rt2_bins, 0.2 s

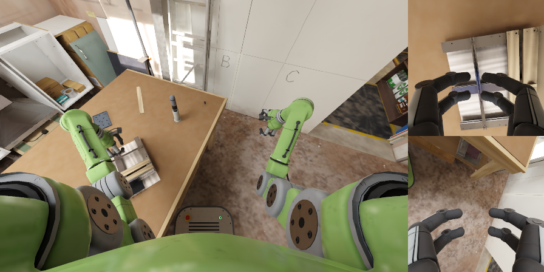R 561 -321 902, 40 14 -91, 92 -2 40, 42, tips 18 -29 131, 18 29 131, -18 28 130, -18 -28 130. L 437 438 864, 7 -12 -99, -91 -41 -2, 17, tips 18 16 130, 18 -17 131, -18 -17 131, -18 17 131. Base. Head 0 58. Camera 102 0 1522, 53 0 -85, 0 -100 0

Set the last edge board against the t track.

0 128 128 128 128 128 128 170 128 128 128 128 128 128 128 128 128 128 128 128 127 127 126 144 135 67 221 128 128 128 128 128 128 128 128 128 128 128 128 128 128 128 128 128
